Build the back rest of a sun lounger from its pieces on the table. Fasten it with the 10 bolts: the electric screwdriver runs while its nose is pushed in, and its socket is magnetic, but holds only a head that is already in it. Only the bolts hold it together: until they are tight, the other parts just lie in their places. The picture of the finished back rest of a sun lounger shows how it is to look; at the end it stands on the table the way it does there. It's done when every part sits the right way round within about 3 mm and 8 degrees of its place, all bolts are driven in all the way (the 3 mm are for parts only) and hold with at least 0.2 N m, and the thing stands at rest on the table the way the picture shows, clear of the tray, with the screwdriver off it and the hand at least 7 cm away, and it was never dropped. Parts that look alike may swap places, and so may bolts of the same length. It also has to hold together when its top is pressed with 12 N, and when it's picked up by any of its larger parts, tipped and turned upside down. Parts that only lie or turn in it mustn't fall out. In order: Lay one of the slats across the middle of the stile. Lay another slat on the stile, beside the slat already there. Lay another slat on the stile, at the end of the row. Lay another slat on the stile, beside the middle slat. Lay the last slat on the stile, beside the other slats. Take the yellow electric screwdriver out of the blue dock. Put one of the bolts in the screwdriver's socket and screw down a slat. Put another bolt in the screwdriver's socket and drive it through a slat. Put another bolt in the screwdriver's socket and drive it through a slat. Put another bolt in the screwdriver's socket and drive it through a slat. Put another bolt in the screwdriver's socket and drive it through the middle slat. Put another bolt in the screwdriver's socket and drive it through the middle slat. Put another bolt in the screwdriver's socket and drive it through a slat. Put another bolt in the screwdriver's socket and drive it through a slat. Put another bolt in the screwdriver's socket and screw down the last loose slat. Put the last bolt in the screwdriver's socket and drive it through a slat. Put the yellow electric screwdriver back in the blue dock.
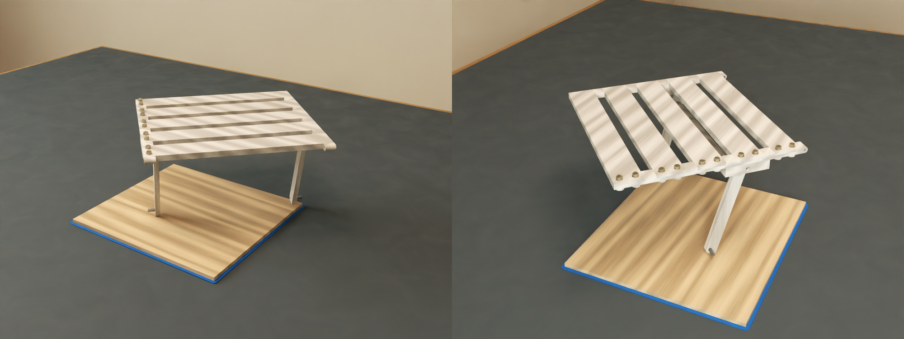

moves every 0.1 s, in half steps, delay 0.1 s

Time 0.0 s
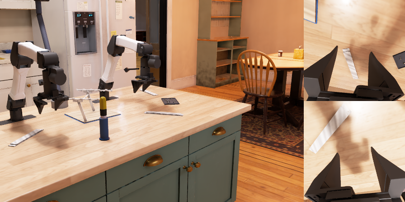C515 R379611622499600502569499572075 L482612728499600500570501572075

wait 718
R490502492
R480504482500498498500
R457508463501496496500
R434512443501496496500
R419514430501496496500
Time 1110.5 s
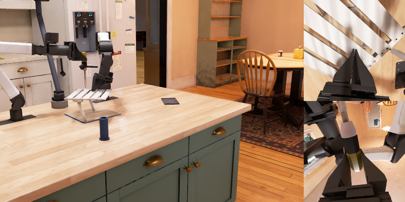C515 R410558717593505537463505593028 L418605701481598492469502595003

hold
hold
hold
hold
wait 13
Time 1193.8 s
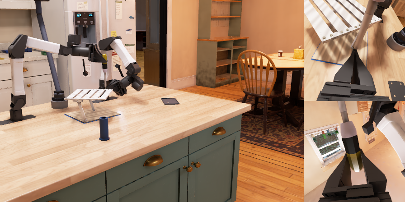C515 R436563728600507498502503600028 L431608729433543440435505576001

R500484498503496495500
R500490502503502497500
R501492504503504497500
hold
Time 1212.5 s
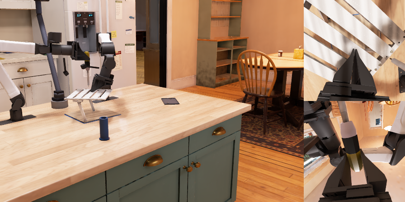C515 R414558717594505535465505594028 L417605697472596491472501596003

hold
hold
hold
hold
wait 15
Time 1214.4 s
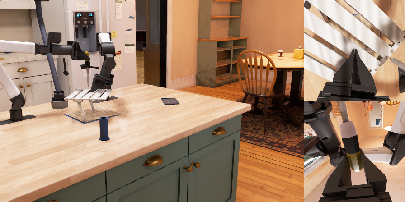C515 R414558717594505535465505594028 L417605697472596491472501596003

hold
hold
hold
hold
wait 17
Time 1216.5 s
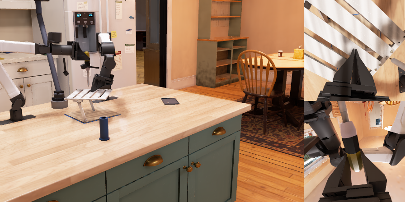C515 R414558717594505535465505594028 L417605697472596491472501596003

hold
hold
hold
hold
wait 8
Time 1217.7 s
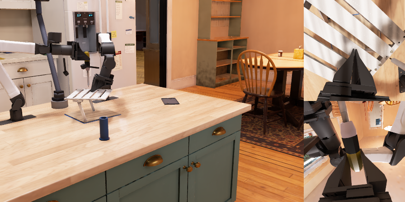C515 R414558716594505535465505594028 L417605697473596491472501596003

hold
hold
hold
hold
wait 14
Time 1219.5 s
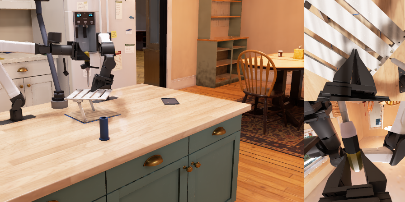C515 R414558716594505535465505594028 L417605697473596491472501596003

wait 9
R500462500505500487500
R507472503504500489500
R509478502504500491500
R511482502506500492500
R511482504
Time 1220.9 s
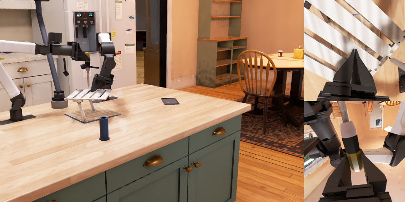C515 R415559717594506535465504594028 L417605697473596491472501596003

R509482502506500490500
R508478500504500491500
R508472500
R508472500
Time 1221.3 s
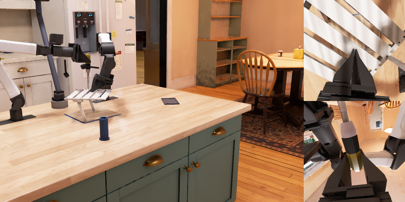C515 R415561717593508535465504593028 L417605697473596491472501596003

R511476502504500491500
R511480502
R511484502503500493500
R508484500
R506480499
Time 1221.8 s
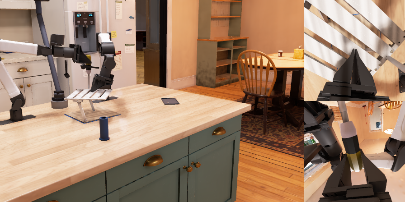C515 R416563717593509535465504593028 L417605697473596491472501596003

R506478499502502491500
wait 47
R503492497501500496500
R502518498497500505500
R498554498493500516500
R491592496488500529500
R482630492481500543500
R470668486476500557500
R463688482474500565500
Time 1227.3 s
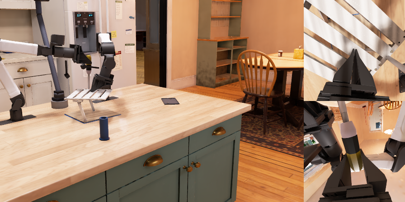C515 R416564718593511536464504593028 L417605697473596491472501596003

R459694483472500568500
R459696483
R459694481
hold
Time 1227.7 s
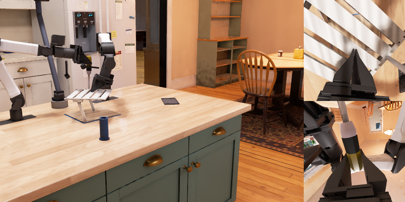C515 R416565718593512536464504593028 L417605697473596491472501596003

R459694483
hold
hold
hold
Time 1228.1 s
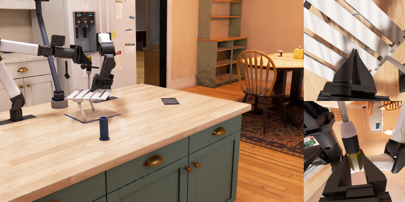C515 R416565718593512536464504593028 L417605697473596491472501596003

hold
hold
hold
hold
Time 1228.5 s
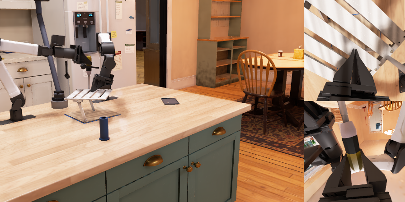C515 R416565718593512536464504593028 L417605697473596491472501596003

R461692480
hold
hold
hold
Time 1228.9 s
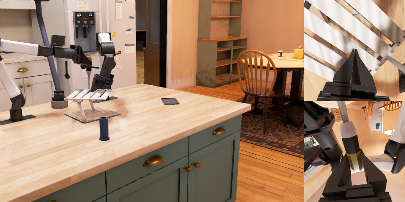C515 R416566718593512536463504593028 L417605697473596491472501596003

hold
hold
hold
hold
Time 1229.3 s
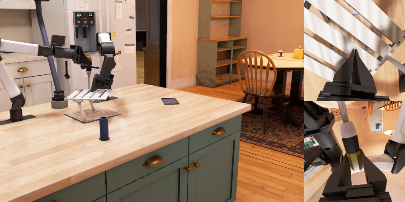C515 R416566718593512536463504593028 L417605697473596491472501596003

hold
hold
hold
R458690479
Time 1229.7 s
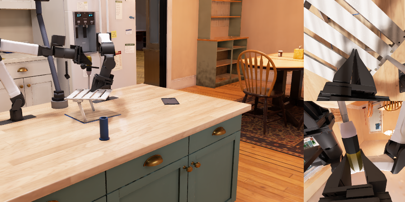C515 R416566718592512536463504593028 L417605697473596491472501596003

hold
R459690481474502565500
R461690480
hold
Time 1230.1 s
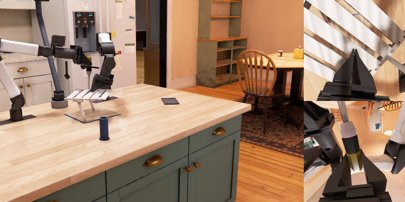C515 R416566718593512536463504593028 L417605697473596491472501596003

hold
hold
hold
R461690482
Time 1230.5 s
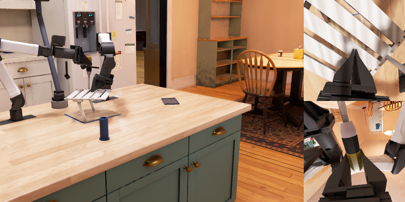C515 R416566718593513536464504593028 L417605697473596491472501596003

R459690483
hold
R461688480
R465674481475502561500
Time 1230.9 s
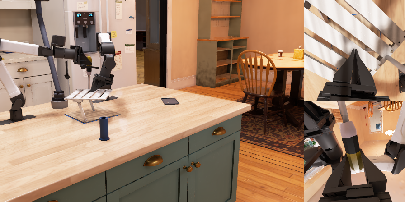C515 R416566718593513536464504593028 L417605697473596491472501596003

R474644485480500550500
R485610489484500536500
R494572493491502523500
R501538496496504511500
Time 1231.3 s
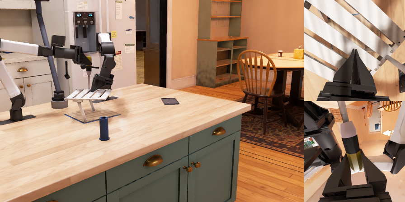C515 R416565718592512536463504593028 L417605697473596491472501596003

R503508497500504502500
R506494499501502496500
R506494499501502496500
hold
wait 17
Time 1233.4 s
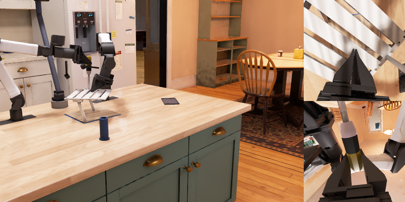C515 R416564718593510536463504593028 L417605697473596491472501596003

R506492501501502496500
R502468498505502487500 L512526506
R497438495509502475500 L512530508511500493500
R492412494512502464500 L512536510513500493500
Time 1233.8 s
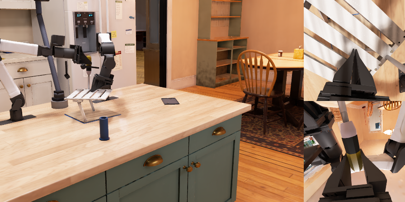C515 R416564718593510536464504593028 L417605697473596491472501596003

R490386490515502456500 L511540512514500491500
R490364490516502451500 L513542513
R488348490517502449500 L518544514516500490500
R492360492515502458500 L516546515
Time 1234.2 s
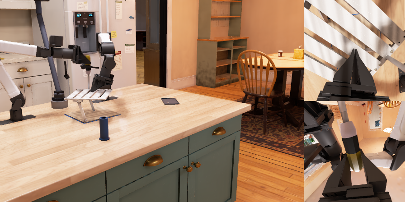C515 R415561717593504535464504593028 L418605697473596491472501596003

R497402495507502476500 L514546515516500490500
R501436496502502489500
R503456495499502496500
R505462497501502494500
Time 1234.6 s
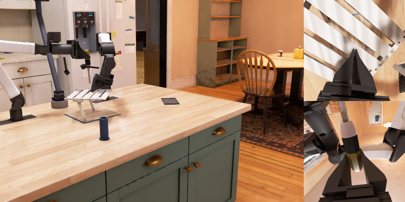C515 R414555716594501535465505593028 L417605697473596491472501596003

hold
hold
hold
hold
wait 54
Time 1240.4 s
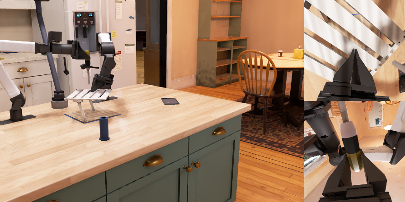C515 R415556716594504535465505593028 L417605697473596491472501596003

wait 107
L516544515
L513540513515500493500
L512532510513500493500
L507516505507500494500
L512498499503498497500
L520482500501498496500
L536466504498500492500
L567458516497500488500
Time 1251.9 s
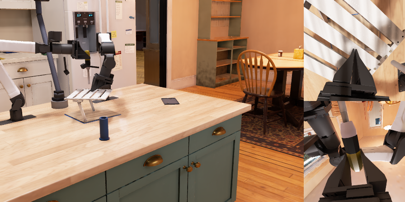C515 R415556716594504535465505593028 L418603697472596491472501596003

L593460532497498486500
L612468544498498484500
L622480552500500484512
L625498556504500483500
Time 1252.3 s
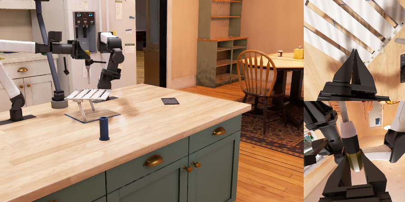C515 R415556716594504535465505593028 L431598701479597490471503596003

L626514560507500484500
L625528564507500486500
L622538569510500488500
L621548571511500487500
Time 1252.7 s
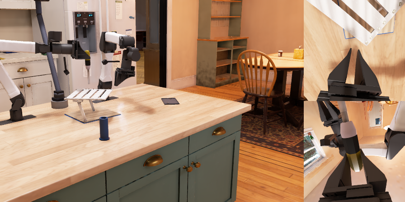C515 R415556716594504535465505593028 L452599711488599493471504596015

L614554571512500489500
L611556567512500491500
L609552566512500491500
L606552570512500489500
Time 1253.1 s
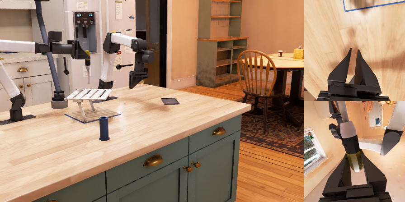C515 R415556716594504535465505593028 L472606722496600497471501596015

L608550572511500487500
L611546573509500486500
L613548573509500486500
L615548573509500484500
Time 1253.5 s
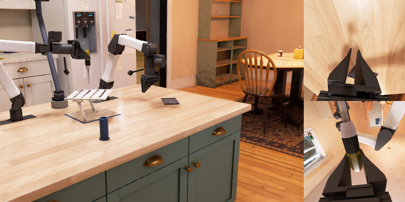C515 R415556716594504535465505593028 L492616736503600504471497596015

L617548572508500482500
L615552575508500482500
L612554577509498484500
L605554575509498484500
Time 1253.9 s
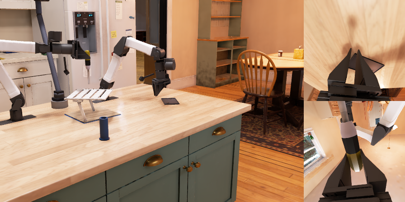C515 R415556716594504535465505593028 L508623746512599508471495596015

L594550571507500486500
L574542557508500488500
L554534541
L532522526
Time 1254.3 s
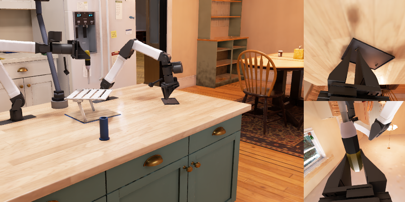C515 R415556716594504535465505593028 L524631758520597513470494595015

L520512514
L512506508502500498500
hold
hold
